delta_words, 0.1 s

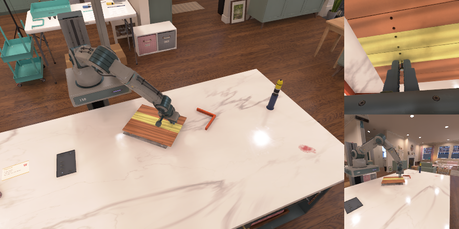R -9 983 931, 20 93 31, -88 3 48, 6. Base. Camera 1047, -1 70 71, 100 1 0

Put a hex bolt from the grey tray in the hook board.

R down 1 tipaway 0 close 6 B500500500
